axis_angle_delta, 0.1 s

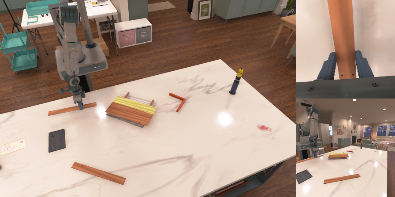R 425 -42 79, 3 -1 -100, -99 13 -3, 35. Base. Camera 1443 33 1047, -66 26 -70, 38 92 -1

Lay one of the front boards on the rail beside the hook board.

position: 1.2 5.2 0.1; rotation: 0.04 -0.13 -0.99 5.0; gripper: 3.0
base: 0.0 0.0 0.0
